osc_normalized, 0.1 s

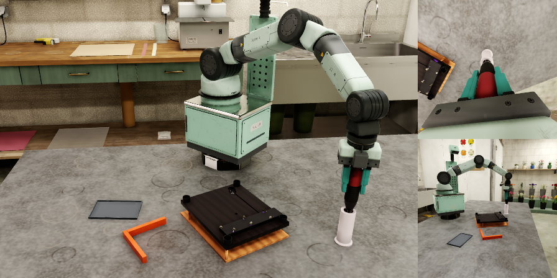R 202 560 177, -1 0 -100, -44 90 0, 34. Camera 1141 840 712, -71 -58 -40, -63 78 0

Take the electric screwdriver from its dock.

[0.000, 0.000, 0.100, 0.000, 0.000, 0.000, 0.97]
